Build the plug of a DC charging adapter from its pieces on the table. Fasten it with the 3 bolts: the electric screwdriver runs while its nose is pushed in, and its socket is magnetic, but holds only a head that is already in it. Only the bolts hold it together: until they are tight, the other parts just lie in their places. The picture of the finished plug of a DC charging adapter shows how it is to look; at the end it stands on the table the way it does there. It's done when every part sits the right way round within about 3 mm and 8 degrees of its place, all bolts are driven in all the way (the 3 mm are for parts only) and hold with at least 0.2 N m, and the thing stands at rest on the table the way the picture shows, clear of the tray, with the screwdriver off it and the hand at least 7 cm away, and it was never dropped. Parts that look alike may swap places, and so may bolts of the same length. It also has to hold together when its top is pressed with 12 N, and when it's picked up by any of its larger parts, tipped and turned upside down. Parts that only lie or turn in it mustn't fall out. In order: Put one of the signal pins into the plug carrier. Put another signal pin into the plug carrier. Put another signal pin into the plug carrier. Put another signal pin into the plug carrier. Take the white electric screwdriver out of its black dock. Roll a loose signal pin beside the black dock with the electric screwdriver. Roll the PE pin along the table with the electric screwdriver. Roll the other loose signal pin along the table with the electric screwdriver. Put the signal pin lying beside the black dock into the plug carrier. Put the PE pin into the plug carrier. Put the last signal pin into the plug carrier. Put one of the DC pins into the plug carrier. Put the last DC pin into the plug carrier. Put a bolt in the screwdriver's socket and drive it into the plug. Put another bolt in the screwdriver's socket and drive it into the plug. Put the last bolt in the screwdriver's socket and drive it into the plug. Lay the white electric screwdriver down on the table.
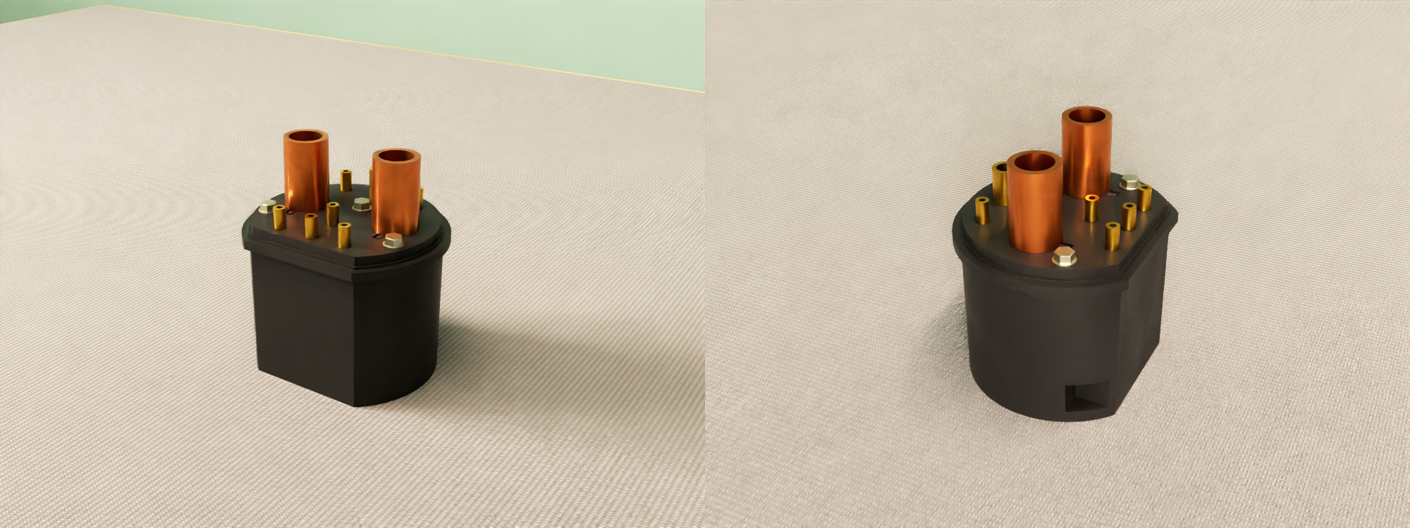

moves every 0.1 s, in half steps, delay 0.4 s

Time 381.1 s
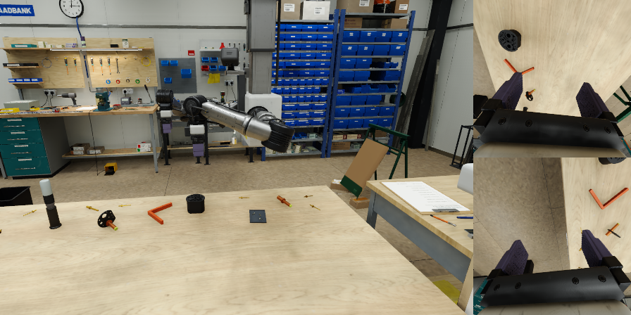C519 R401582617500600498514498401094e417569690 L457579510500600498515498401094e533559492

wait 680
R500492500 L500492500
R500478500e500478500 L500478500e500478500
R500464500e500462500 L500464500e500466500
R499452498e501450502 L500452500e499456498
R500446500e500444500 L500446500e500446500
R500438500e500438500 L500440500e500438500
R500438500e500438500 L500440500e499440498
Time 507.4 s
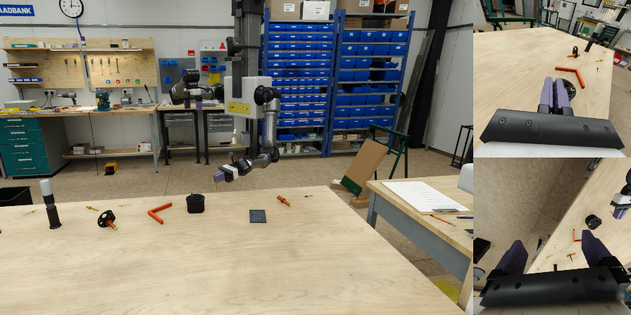C519 R433557642501600498573498431094e400544709 L467631563424510436435499576004e546631661

hold
hold
hold
hold
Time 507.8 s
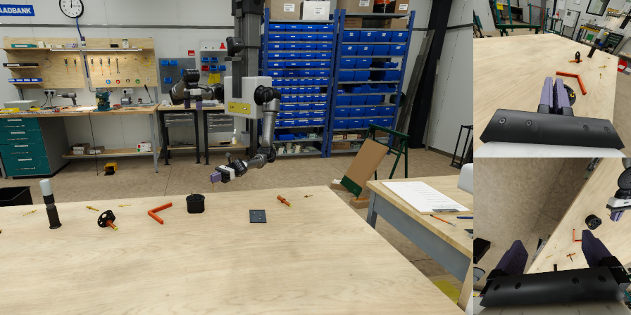C519 R433557642501600498573498431094e400544709 L465631563427507432432499573004e542632663

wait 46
L495502498
L485504494
L468506488
L454508482
L445510480
L443512479503500501500e467476461
L443512479
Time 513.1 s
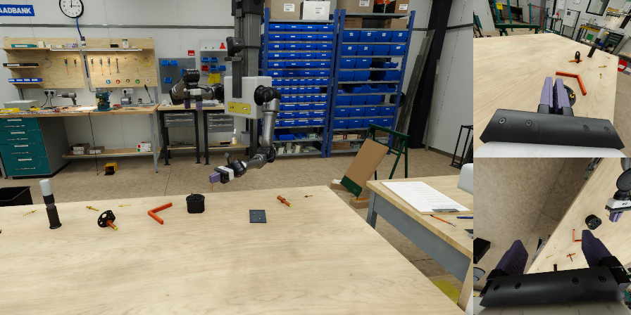C519 R433557642501600498573498431094e400544709 L462631562427507432432499573004e541631662

L445510480
L457510485
L476516490
L491518496
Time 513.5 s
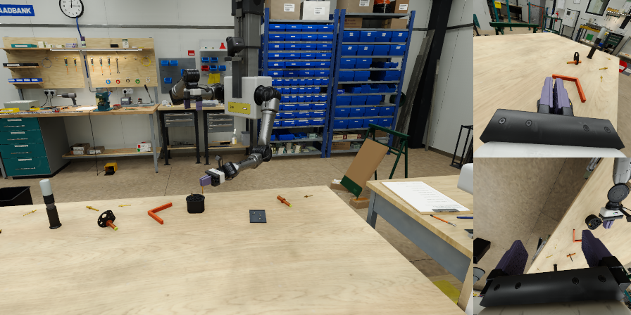C519 R433557642501600498573498431094e400544709 L450634558427507432432498573004e534627655

L500518500
L500512500
hold
L500500500
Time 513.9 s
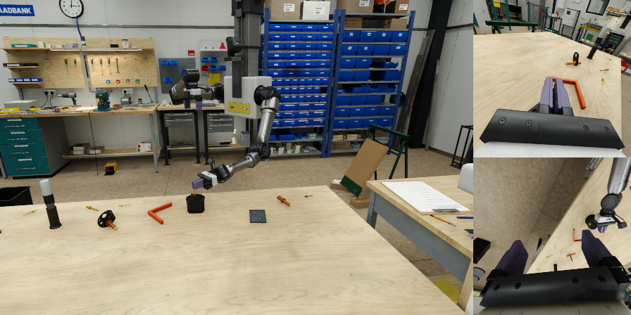C519 R433557642501600498573498431094e400544709 L442637555427507432432498573004e531621646

hold
hold
hold
hold
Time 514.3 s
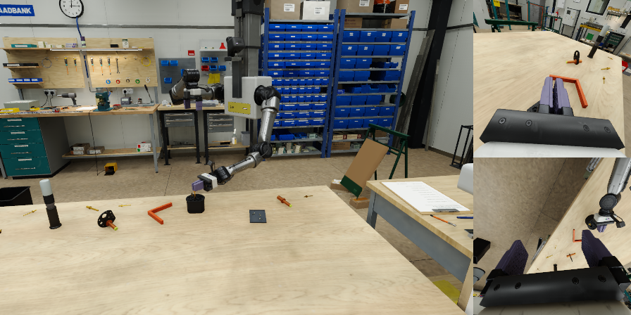C519 R433557642501600498573498431094e400544709 L443638555427507432432498573004e533619642

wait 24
L500504500
L500508500
L502508499
L500510500
L500512500
L500512500
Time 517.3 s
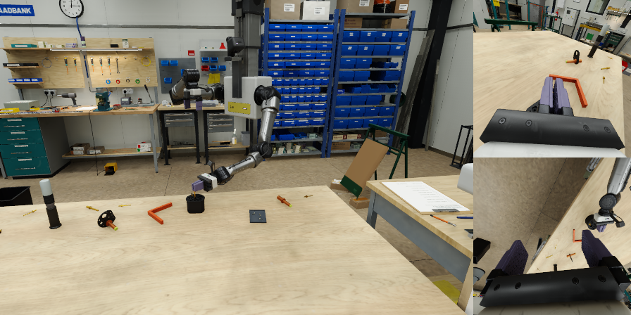C519 R433557642501600498573498431094e400544709 L442639555427507432432498573004e533619642

L500512500
L502510499
L501508497
L500510500
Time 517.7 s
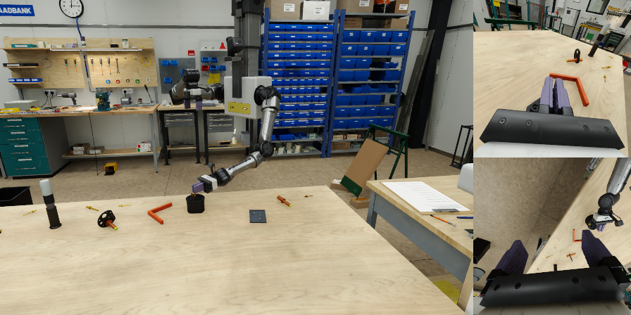C519 R433557642501600498573498431094e400544709 L442641555427507432432498573004e534618640

L500510500
L500510500
L500510500
L500512500499500498500
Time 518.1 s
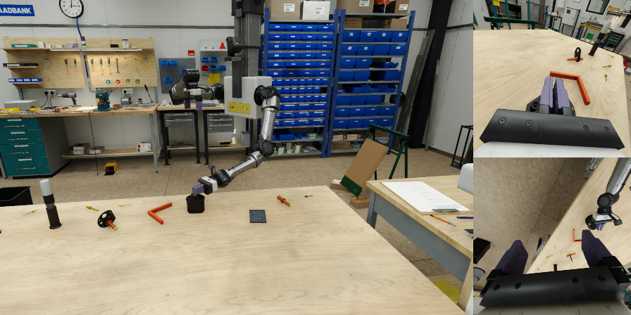C519 R433557642501600498573498431094e400544709 L443643555427507432432498573004e535616638

L500510500
L500510500
L500508500
L500508500
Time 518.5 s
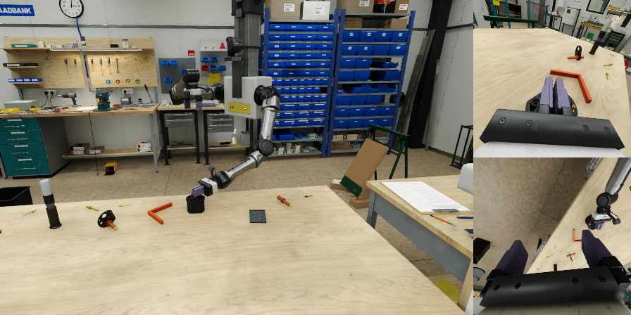C519 R433557642501600498573498431094e400544709 L443646555427507432432498573004e534615636

L502508499
L502506499
L500506500
hold
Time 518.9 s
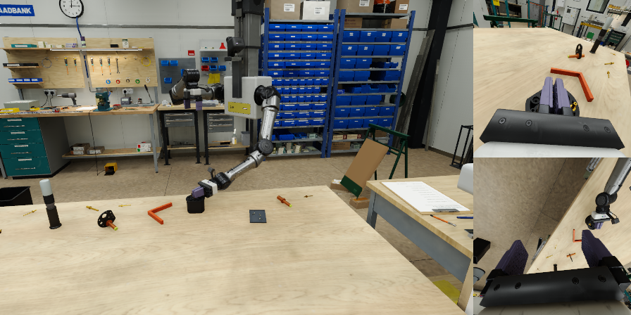C519 R433557642501600498573498431094e400544709 L442648555427507432432499573004e534614636

hold
hold
hold
hold
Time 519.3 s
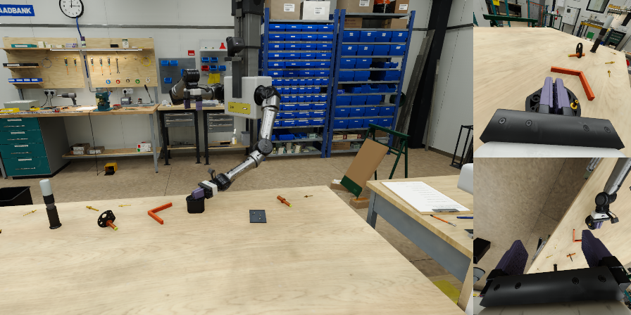C519 R433557642501600498573498431094e400544709 L443649555427507432432499573004e533613635

hold
L500500500498500501515
L500500500498500501505
hold
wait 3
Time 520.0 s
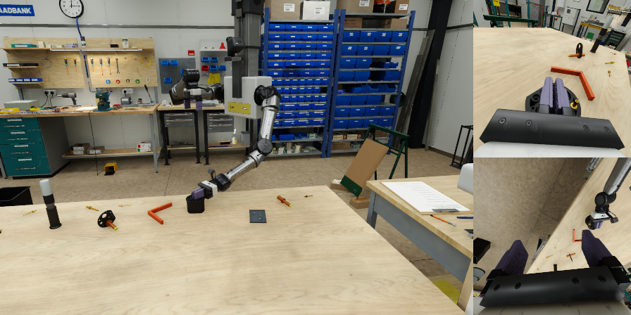C519 R433557642501600498573498431094e400544709 L442649555427507432432499573004e533613635

hold
hold
hold
hold
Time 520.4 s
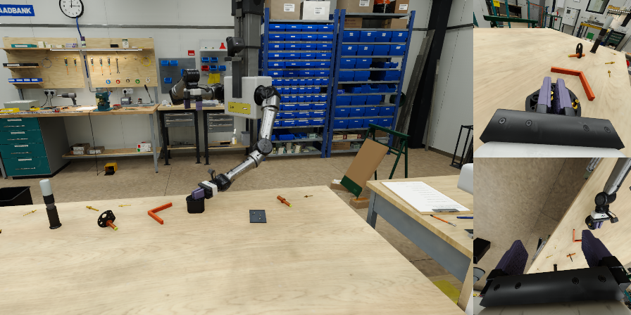C519 R433557642501600498573498431094e400544709 L442649555427507432432499573009e533613635

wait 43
L500494500
L500484500
L503472505
L506462510
L515464519
L523466529
L526474527
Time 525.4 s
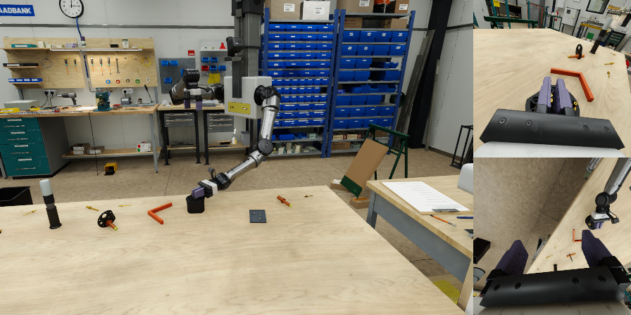C519 R433557642501600498573498431094e400544709 L443647555427507432432499573009e534614635

L522484520
L516490507
hold
hold
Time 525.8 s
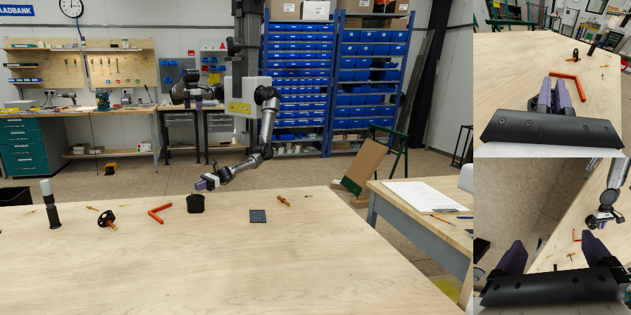C519 R433557642501600498573498431094e400544709 L446639559426507433432499574009e535623648

hold
hold
hold
L500498500 B500500498
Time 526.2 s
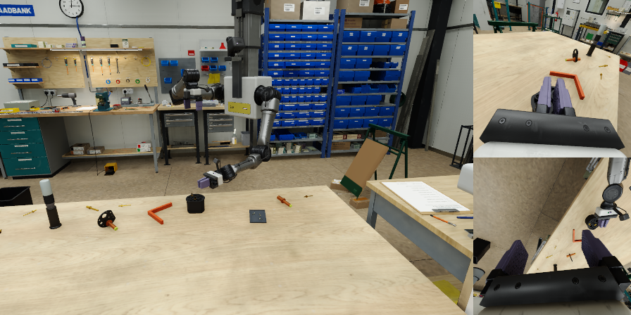C519 R433557642501600498573498431094e400544709 L449638561427507432432499573009e533627656

B500500490
L498500501 B500500478
B499500465
B499499454
B500499445
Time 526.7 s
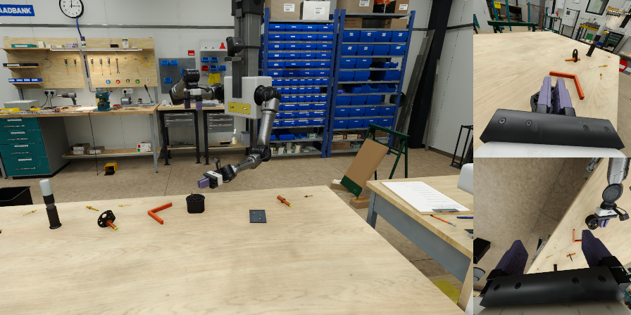C519 R433557642501600498573498431094e400544709 L449637561427507432432499574009e533627656

B499499437
B499499430
B500499426
B500499424
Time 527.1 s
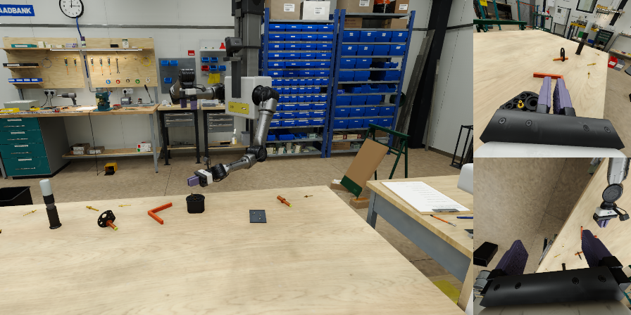C519 R424557651501600498566498425094e397544721 L432637569420507440440499580009e524627655

B499498423
B499498424
B500499428
B500499435
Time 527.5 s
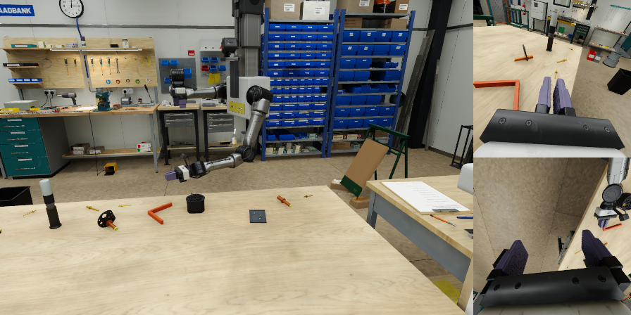C519 R407557672500600498549498413094e395544746 L397637590410507457457499590009e506627655

B500499443
B500499452
B500499462
B500499473
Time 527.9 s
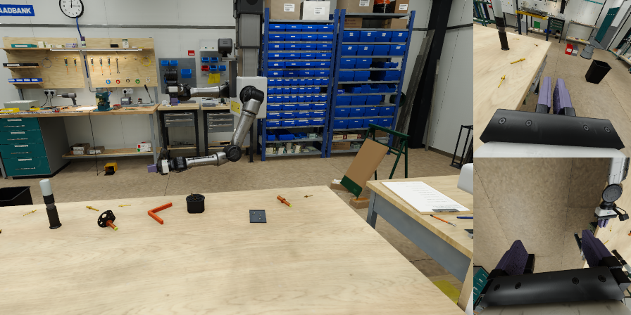C519 R393557699500600498528498404094e398544773 L365638622403507479479499598009e486627660

B500500486
B500502494
B499507495
B499515489
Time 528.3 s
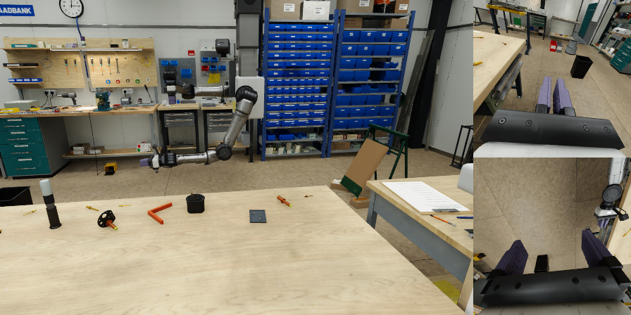C519 R387557718500600498513498401094e403544791 L348637646400507494493499600009e473627666

B500523482
B499530476
B498537471
B497544465
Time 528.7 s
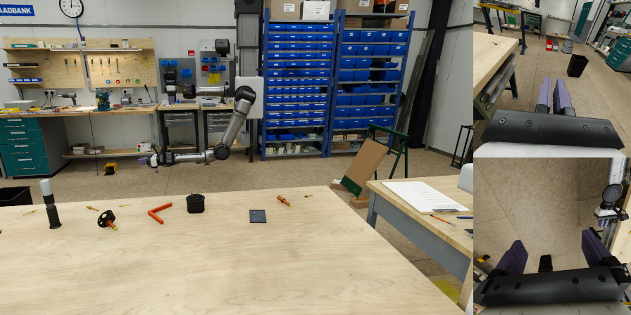C519 R387557721499600498510498401094e405544793 L345637650400507497497499600009e471627666

B495551460
B492556457
B490560454
B488563451
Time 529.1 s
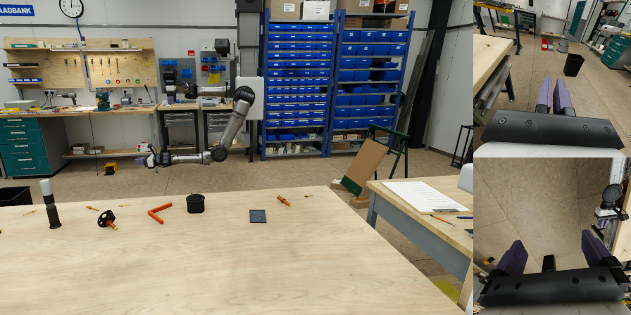C519 R387557718499600498503498400094e410544788 L341637649400507504503499600009e467627657

B485566448
B482568447
B479568446
B476567446
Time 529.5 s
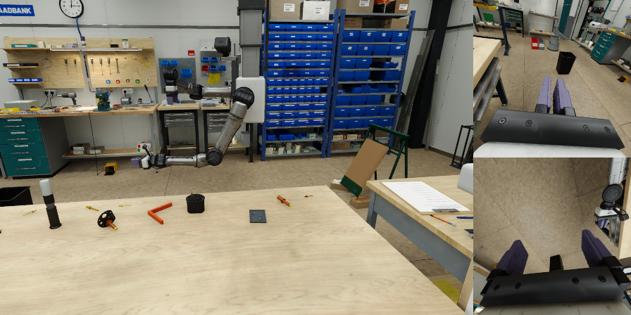C519 R390557711499600498491498400094e422544778 L335637649402507516516499599009e462627640

B473564447
B472561449
B472557451
B471553454
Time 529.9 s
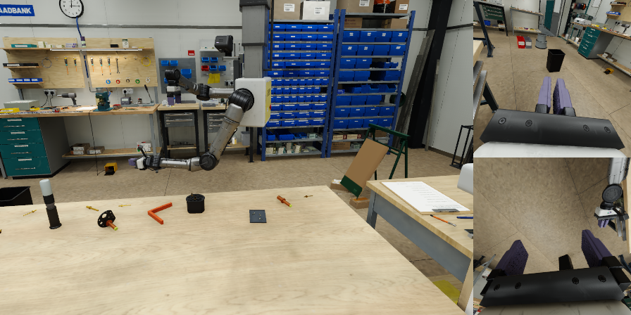C519 R395557701499600498475498403094e438544763 L332637649405507532532499595009e455627621

B471548457
B473541461
B475535466
B479529471
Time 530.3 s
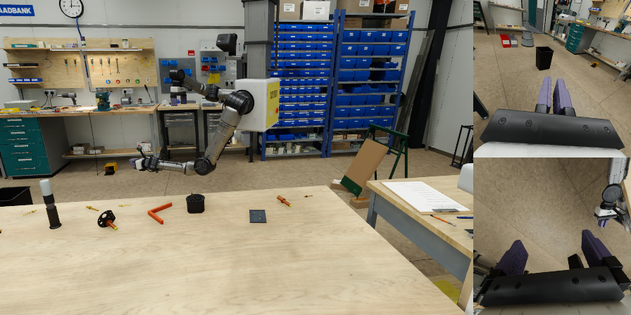C519 R404557692499600499460498408094e456544746 L334638650411507546546499589009e451627603

B482523477
B486517483
B491511489
B496505494
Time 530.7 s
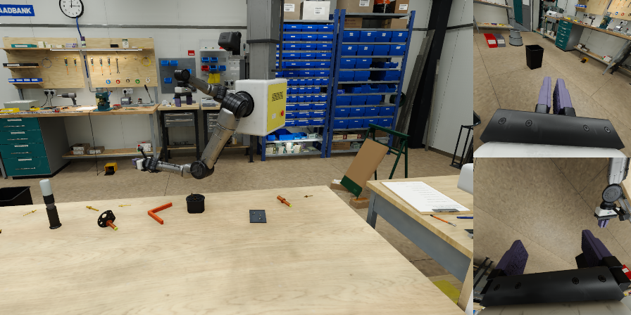C519 R414557684498600499450498414094e471544732 L338638651418507556556499583009e449627590

hold
hold
hold
hold
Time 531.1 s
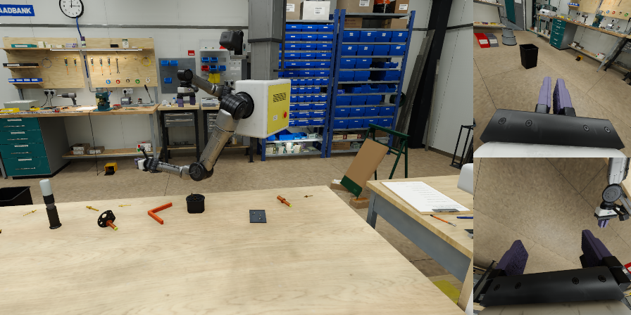C519 R418557681498600499445498417094e478544725 L341638651421507561561499579009e449627585

hold
hold
hold
hold
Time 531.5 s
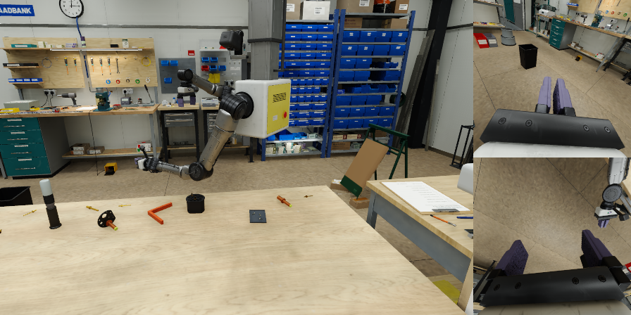C519 R418557681498600499444498417094e478544725 L341637652421507561561499579009e448627585

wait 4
L499496503497500504500
L499490510490502508500
L495484516483504514500
L495478524476504523500
L492472527469506531500
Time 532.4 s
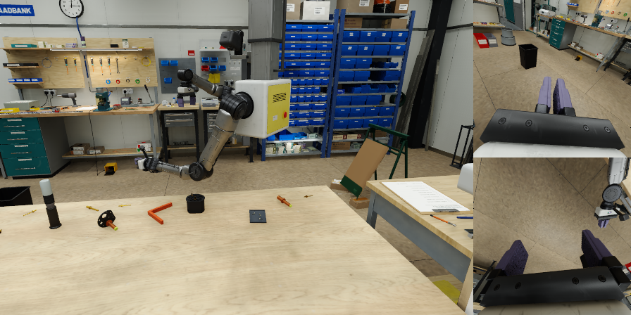C519 R418557681498600499445498417094e478544725 L341637652421507561561499579009e448627585

L494464535463506537500
L494460538456508545500
L499456544453510551500
L501454543448510559500
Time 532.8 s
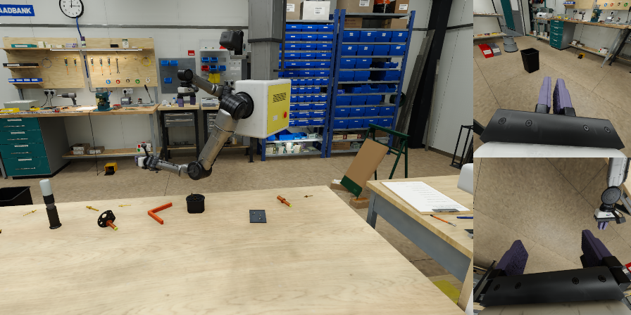C519 R418557681498600499444498417094e478544725 L340634655422505562562515577009e446626585

L505452545444512568500
L510454547441514574500e451462486
L514460545437514581500
L524468546435518589500
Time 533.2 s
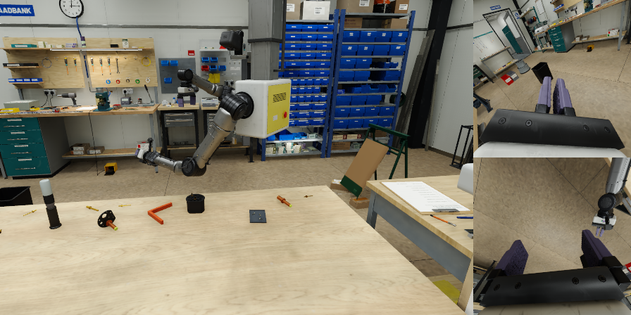C519 R418557681498600499444498417094e478544725 L339626664425499566554557562009e438622584

L529478539435520593500
L531492526434524594500
L532508516433528597500
L531526503433532597500
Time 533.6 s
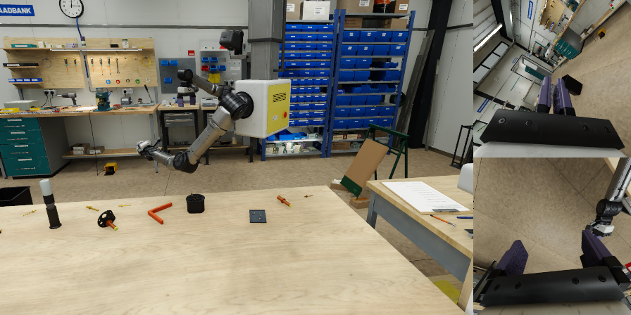C519 R418557681498600499445498417094e478544725 L341616673434490575514596524009e429614582

L529544486435536596500
L523562464434540594500
L516574443432544591500
L507582418432546584500
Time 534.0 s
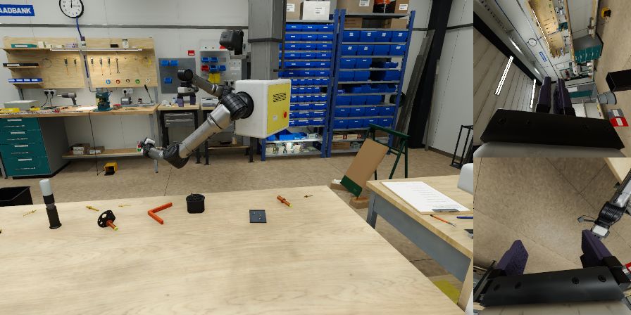C519 R418557681498600499445498417094e478544725 L347614680456491590445581482009e418604577

L499588395432548575500
L492588374432550568500
L484582356433550560500
L477574341433550551500
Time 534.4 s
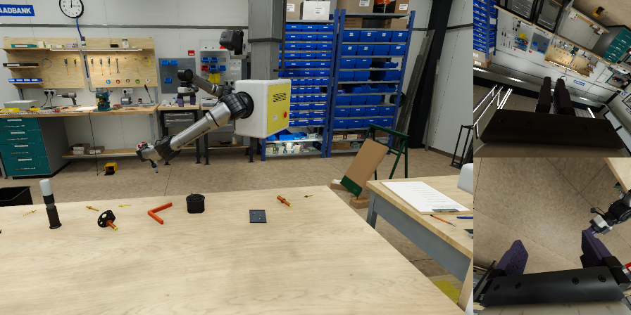C519 R418557681498600499445498417094e478544725 L353626673483516597403513481009e410592570

L473562329434548542500
L471550326438544532500e490454466
L475536328441540526500
L478524334444538520500
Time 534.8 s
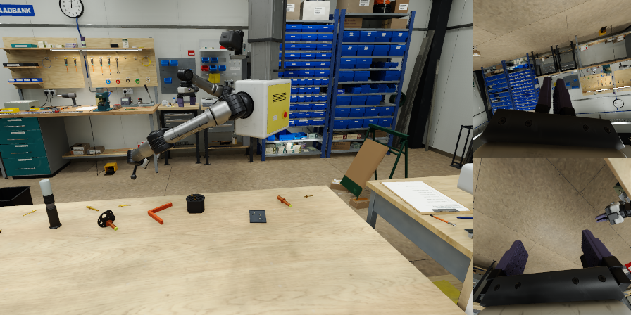C519 R418557681498600499445498417094e478544725 L351644648498557582411462524009e406581561

L482514345450532512500
L485506359457528508500
L489500378462524505500e501476481
L492498399468518504500
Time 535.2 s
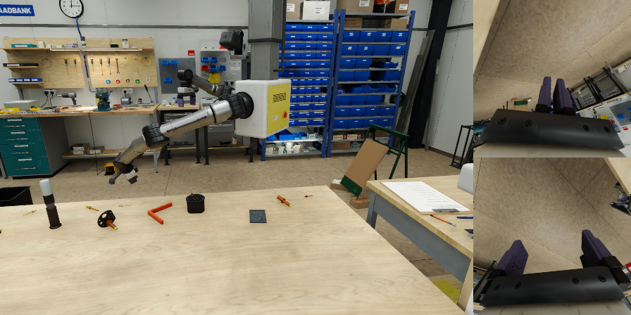C519 R418557681498600499445498417094e478544725 L345655611500588548438462569009e404572553

L494496423476514502500
L498496446482508501500
L500496470488504500500
L499498489496502500500
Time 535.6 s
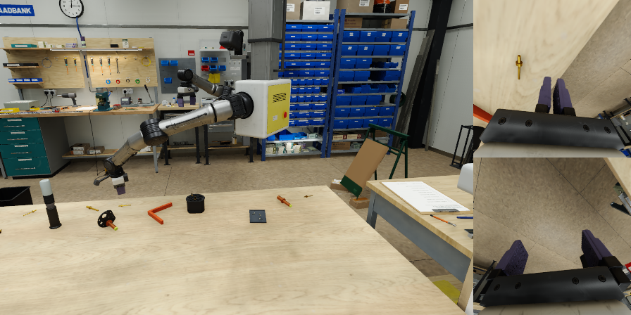C519 R418557681498600499445498417094e478544725 L342657580500599516458485590009e404567547

L499500498
hold
hold
hold
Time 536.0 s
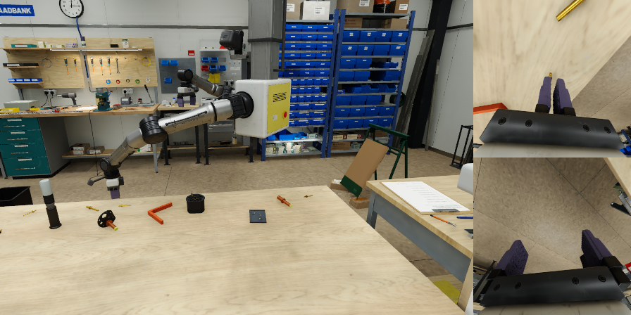C519 R418557681499600499445498417094e478544725 L341656567499600502465498594009e404564545

hold
L501500502500500500531
hold
L498500501502500499500
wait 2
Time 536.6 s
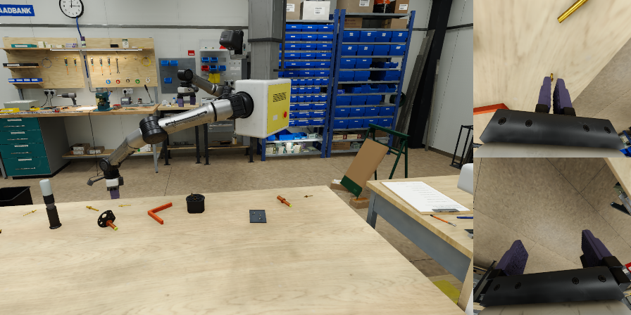C519 R418557681498600499444498417094e478544725 L341656567499600502465498594009e404564544

hold
hold
hold
hold
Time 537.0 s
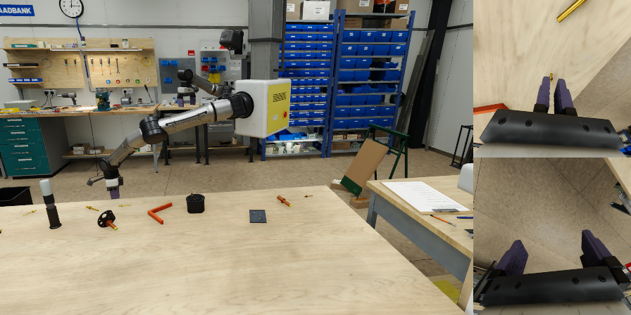C519 R418557681498600499445498417094e478544725 L341656567500600503465498594016e404565545

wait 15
L500500500500500500484
L500504500
L500512500
L501526502
L501540502
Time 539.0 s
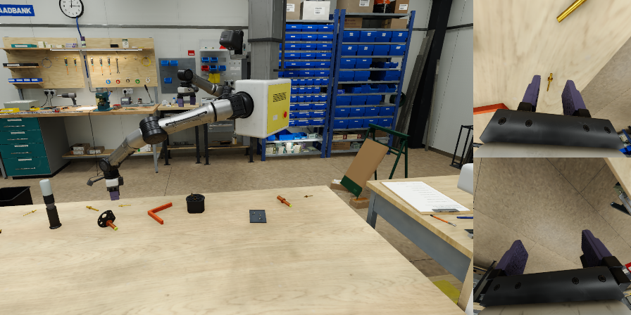C519 R418557681498600499444498417094e478544725 L341656567500600502465498594040e404565545

L501544502
L500538500
L500528500
L500522500
